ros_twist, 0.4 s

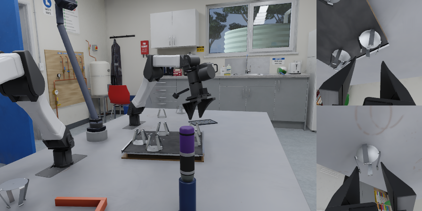R 205 -727 57, 20 -12 -97, 57 82 1, 53. L 466 96 115, 22 -15 -96, 57 82 0, 60. Camera 672 -941 344, -34 93 -16, 94 34 -3

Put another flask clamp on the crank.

right_twist: {linear: {x: -0.001, y: -0.005, z: 0.001}, angular: {x: -0.03, y: 0.01, z: 0.00}}
right_gripper: {position: 0.033}
left_twist: {linear: {x: 0.041, y: 0.146, z: 0.023}, angular: {x: 0.04, y: 0.04, z: 0.51}}
left_gripper: {position: 0.060}
